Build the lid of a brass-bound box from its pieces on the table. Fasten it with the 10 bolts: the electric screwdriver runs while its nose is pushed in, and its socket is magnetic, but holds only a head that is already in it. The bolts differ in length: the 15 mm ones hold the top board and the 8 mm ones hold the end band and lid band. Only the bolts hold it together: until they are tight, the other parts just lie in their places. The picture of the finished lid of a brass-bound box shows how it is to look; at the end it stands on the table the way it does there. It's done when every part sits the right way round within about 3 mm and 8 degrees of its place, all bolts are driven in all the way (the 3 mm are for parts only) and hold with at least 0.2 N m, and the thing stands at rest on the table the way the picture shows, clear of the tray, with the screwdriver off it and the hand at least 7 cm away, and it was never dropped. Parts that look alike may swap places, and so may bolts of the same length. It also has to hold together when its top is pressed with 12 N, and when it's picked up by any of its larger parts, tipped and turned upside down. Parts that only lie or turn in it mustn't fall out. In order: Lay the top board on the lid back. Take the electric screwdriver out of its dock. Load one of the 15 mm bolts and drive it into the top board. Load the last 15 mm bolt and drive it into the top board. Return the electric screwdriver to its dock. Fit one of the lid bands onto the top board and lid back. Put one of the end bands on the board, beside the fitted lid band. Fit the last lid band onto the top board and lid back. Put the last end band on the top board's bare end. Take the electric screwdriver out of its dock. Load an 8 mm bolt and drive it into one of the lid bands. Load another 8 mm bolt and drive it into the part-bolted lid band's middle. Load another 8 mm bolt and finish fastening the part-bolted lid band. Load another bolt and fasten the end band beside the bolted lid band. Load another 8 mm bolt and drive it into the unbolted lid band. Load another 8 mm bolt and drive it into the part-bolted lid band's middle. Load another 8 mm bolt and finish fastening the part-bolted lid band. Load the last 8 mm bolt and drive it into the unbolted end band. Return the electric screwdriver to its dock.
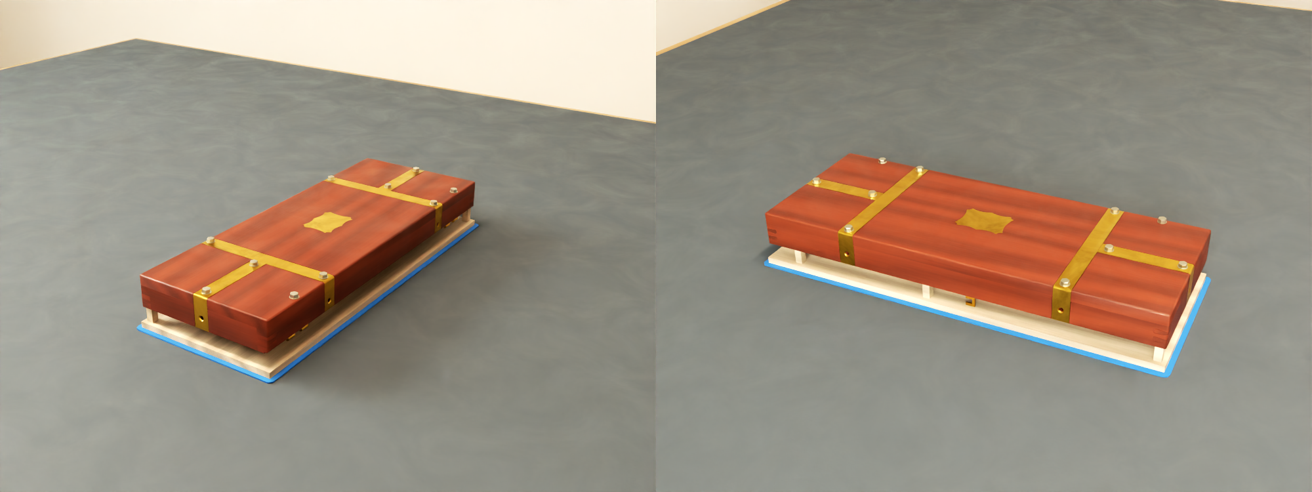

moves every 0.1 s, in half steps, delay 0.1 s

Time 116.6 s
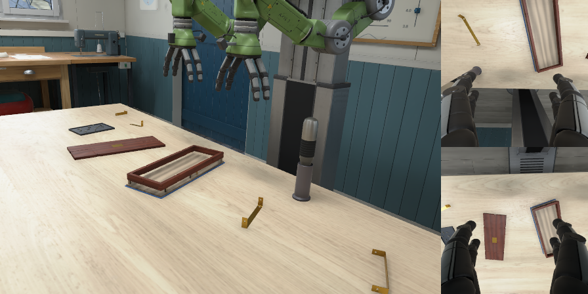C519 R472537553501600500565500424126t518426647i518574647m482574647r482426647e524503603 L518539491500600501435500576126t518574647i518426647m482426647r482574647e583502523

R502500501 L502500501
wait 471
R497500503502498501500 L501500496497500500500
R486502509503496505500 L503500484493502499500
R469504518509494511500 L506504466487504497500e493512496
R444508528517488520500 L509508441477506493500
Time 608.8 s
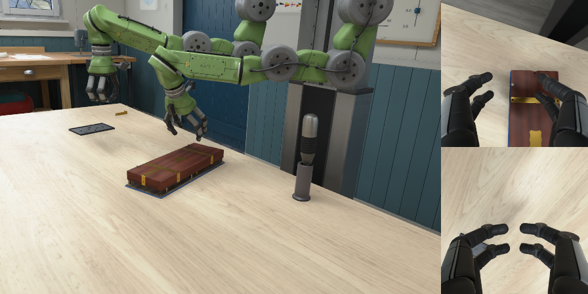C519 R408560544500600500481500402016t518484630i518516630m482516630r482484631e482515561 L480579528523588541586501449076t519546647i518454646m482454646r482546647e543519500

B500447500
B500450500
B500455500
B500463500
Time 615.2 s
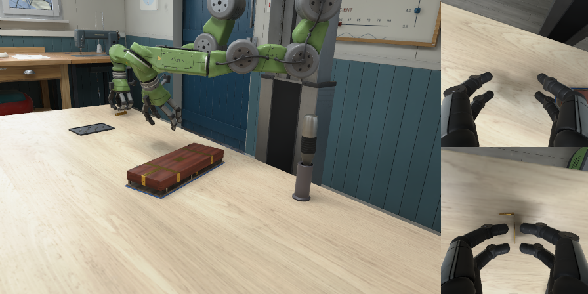C519 R390596662500600500575499434016t518484630i518516630m482516630r482484631e459534627 L459579553523588541586501449076t519546647i518454646m482454646r482546647e520518526

hold
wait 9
R501502498
R500508497
R501514496
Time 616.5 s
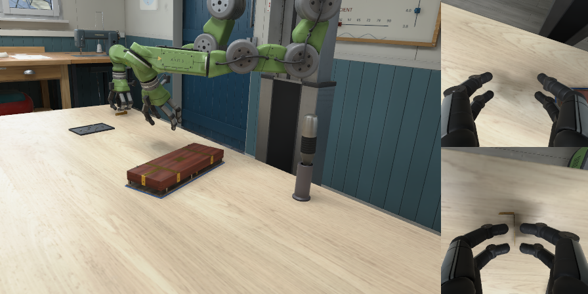C519 R390596662500600500575500434016t518484630i518516630m482516630r482484631e459534626 L459579553524588541586501449076t519546647i518454646m482454646r482546647e520518526

R501520496
R500518497
R501512498
R503504500
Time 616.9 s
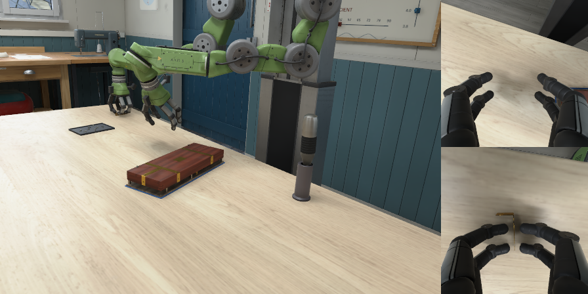C519 R390601661501600500575499434016t518484630i518516630m482516630r482484631e459535626 L458579553524588541586501449076t519546647i518454646m482454646r482546647e520518526

R503500500
hold
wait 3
Rt500505500i500495500m500496500r500505500
hold
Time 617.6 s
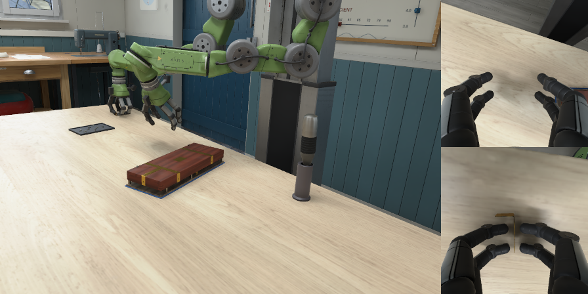C519 R390602661500600500575500434016t518484630i518516630m482516630r482484631e459535626 L458579553524588541586501449076t519546647i518454646m482454646r482546647e520518526

Ri500495500m500496500r500505500
Rt500503500i500495500m500496500r500505500
Rt500503500i500495500m500496500r500505500
Rt500503500i500495500m500496500r500505500
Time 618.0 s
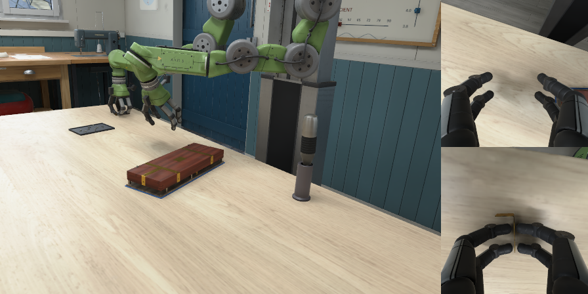C519 R390602661500600500575500434006t518489630i518511631m482511630r482490631e459535626 L459579553524588541586501449076t519546647i518454646m482454646r482546647e520518526

Rt500504500i500495500m500496500r500505500
Rt500504500m500496500
Rt500499500i500499499m500499500r500501499
Rt500501499i500496497m500496498r500504497
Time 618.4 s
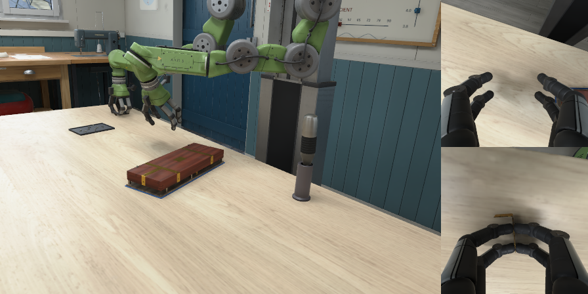C519 R390601661500600500575500434000t518492631i518506631m482508631r482494631e459535626 L458579553524588541586501449076t519546647i518454646m482454646r482546647e520518526

Rt500502497i500493495m500494495r500506495
Ri500494496m500494496r500506496
Rt500503498i500495497m500495497
Ri500496498
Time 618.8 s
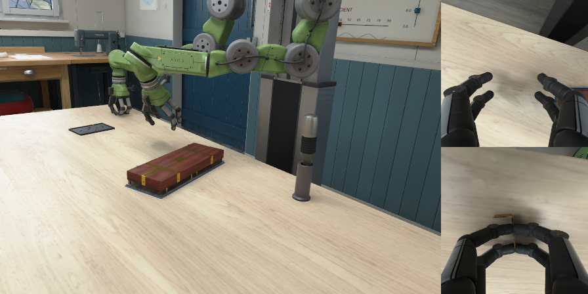C519 R390602661500600500575500434000t518492630i518505630m482507630r482494630e459535626 L458579553524588541586501449076t519546647i518454646m482454646r482546647e520518526

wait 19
Rm500495497
hold
hold
hold
hold
hold
hold
hold
R503496500 L503498497
R501492498 L506496487497498500500
R502486494 L511494472497494500500
R505476485 L516492451494490500500
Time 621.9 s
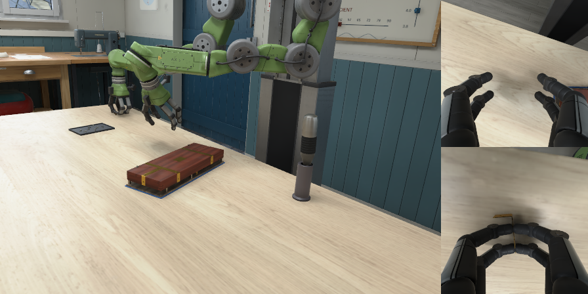C519 R389601661500600500575500434000t518492630i518505630m482507630r482494630e459535626 L459578551523589540587500450076t519546647i518454646m482454646r482546647e521518526

R505468470r500505498 L521488430490488499500
R504464443 L524484417487484499500
R506464420 L526484409486482501500
R510466406500498497500 L526484406487484499500
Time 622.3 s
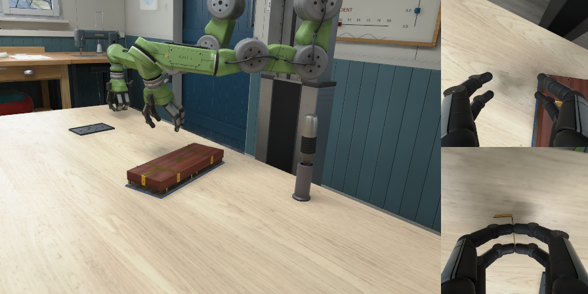C519 R390594652500600500575500434000t518492630i518505630m482507630r482494630e461535622 L463576536518591536592497460076t519546647i518454646m482454646r482546647e526517522

R511468401 L523484406486484498500
R514466404498498499500 L522484408486482498500
R519466408r500506497 L520484409486482498500
R523468406498496499500 L522482408484484500500e512498476
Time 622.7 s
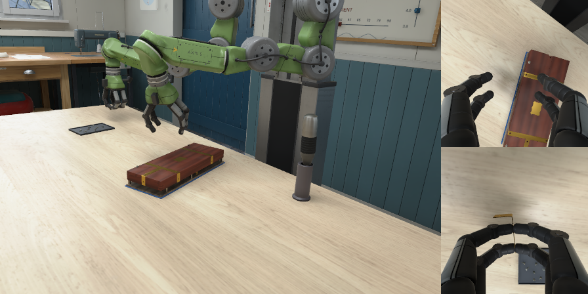C519 R392587631500600501576500435000t518492630i518505630m482507630r482494630e466536613 L467573515515594529596494473076t519546647i518454646m482454646r482546647e532515516

R526472406 L524480405486484501500
R530474404498498499500 L524482405486482501500
R531478403498498499500 L520484406486482501500
R533482401498498499500 L520484406487482502500
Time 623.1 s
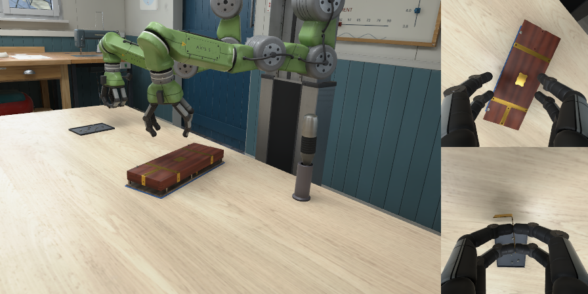C519 R398581611500600501577501436000t518492630i518505630m482507630r482494630e473535605 L471569494511597521599492486076t519546647i518454646m482454646r482546647e535515511

R535488401498498499500 L520484406487482502500
R540492402498496499500 L523484406486482504500
R543496405 L523484406488482505500e505508470
R546496407498498499500 L526484406489482504500
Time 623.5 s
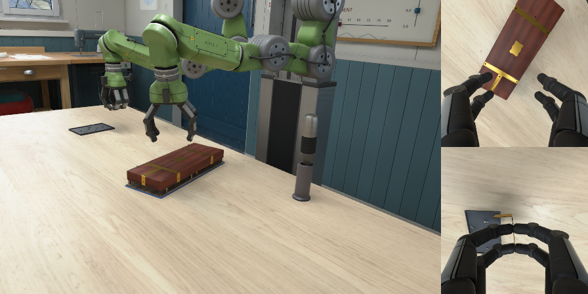C519 R405579590500600501579501438000t518492630i518505630m482507630r482494630e480534599 L475566473506599514600494501076t519546647i518454646m482454646r482546647e536514505

R550496406498498499500 L526484406489482504500
R554498410498496499500 L523482406488480505500
R559502414 L520482409486480504500
R561502418498498499500e526504488 L520484416486484504500
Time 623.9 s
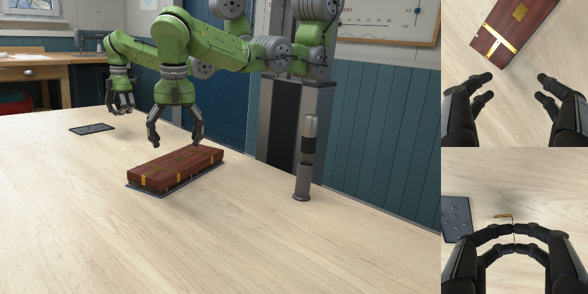C519 R416578570500600501580501440000t518492630i518505630m482507630r482494630e486533594 L480563452502600507599497516076t519546647i518454646m482454646r482546647e537514498

R565502422498496499500 L519486426489486504500
R571498427 L515490446492490503500
R577496429497498497500 L506492468495492503500
R583498434497498497500 L502496489497496500500
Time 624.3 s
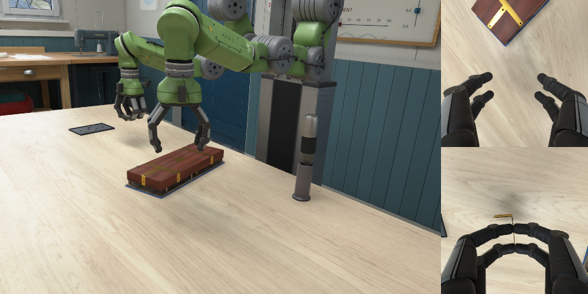C519 R430578553500600501581501441000t518492630i518505630m482507630r482494630e493534593 L483561438499600501597501525076t519546647i518454646m482454646r482546647e536514491

R588500441498496499500
R590502448
R590504454500496497500e526504509
R593508456e521514510 L502498501
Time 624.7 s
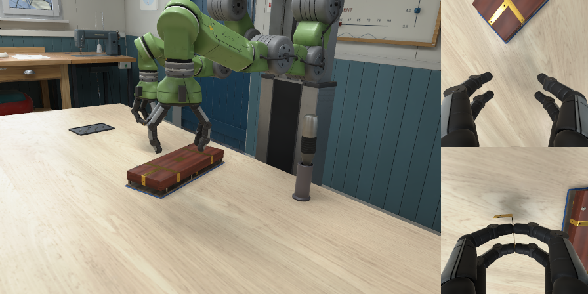C519 R449578540500600501582501443000t518492630i518505630m482507630r482494630e501532594 L483560437499600500597500526076t519546647i518454646m482454646r482546647e536514490

R595510458498496499500
R592510458498496499500
R589512458
R589518458500498497500i500496499
